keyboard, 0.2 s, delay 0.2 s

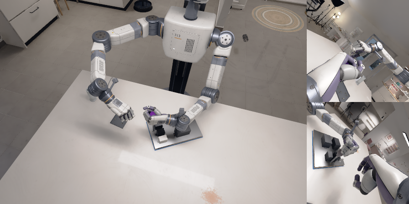R -122 807 441, 16 96 -23, 87 -25 -43, 4, tips 17 33 107, 18 61 108, 6 43 74, -10 40 66, -21 39 60. L -33 794 504, -68 -5 73, 72 14 68, 0, tips 38 -65 101, 20 -36 72, 5 -36 73, -9 -32 71, -24 -35 71. Base. Camera 1784, 2 83 56, 100 -2 0

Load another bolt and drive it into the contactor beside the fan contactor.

L> a2 s1
